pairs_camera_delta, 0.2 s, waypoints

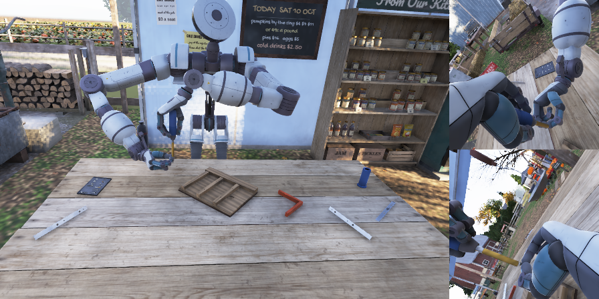R -238 53 1231, 100 1 -10, -9 53 -85, 0, tips 24 50 133, 28 65 135, 9 55 82. L -236 -77 1171, 6 94 33, 95 -15 26, 22, tips 22 -30 153, 34 -74 154, 10 -72 155. Base. Camera 750, 5 -90 -43

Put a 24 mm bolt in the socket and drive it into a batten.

R: position x=+0 y=+0 z=+0 thumb thumb_x=+1 thumb_y=+3 thumb_z=-2 index index_x=+0 index_y=-2 index_z=+0 middle middle_x=+0 middle_y=+0 middle_z=+0 | L: position x=+0 y=+0 z=-1 grip=-15 thumb thumb_x=+1 thumb_y=-25 thumb_z=-7 index index_x=-3 index_y=+14 index_z=-5 middle middle_x=-1 middle_y=+11 middle_z=-5
